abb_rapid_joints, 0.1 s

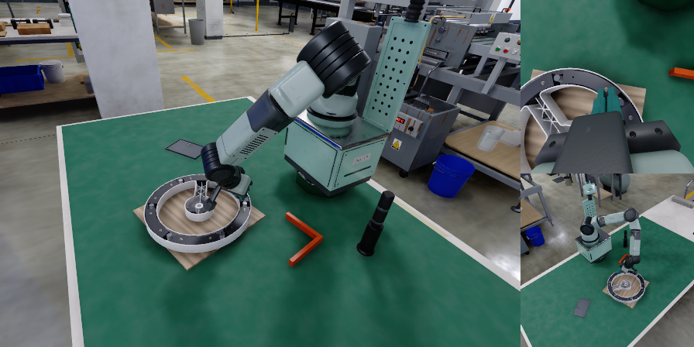R joints -44 68 -42 108 35 53 128, 335 -6 58, -45 -30 -84, -56 83 1, 6. Camera 659 572 616, -45 -68 -58, -85 52 6
MoveAbsJ [-43.8,67.9,-41.6,108.3,34.9,53.0,127.7], vmax, fine, tool0;
g_MoveTo 6.0;

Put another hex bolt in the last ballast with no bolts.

MoveAbsJ [-43.2,67.5,-40.8,108.3,34.0,52.5,128.4], vmax, fine, tool0;
g_MoveTo 0.0;
